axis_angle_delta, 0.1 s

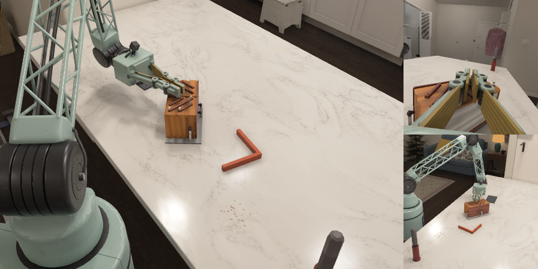R 581 -81 137, -44 -90 -2, -90 44 0, 6. Base. Camera -384 -426 822, 73 20 -65, 26 -97 0

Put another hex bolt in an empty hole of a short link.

position: 0.0 0.0 -0.2; gripper: 0.4
base: 0.0 0.0 0.0
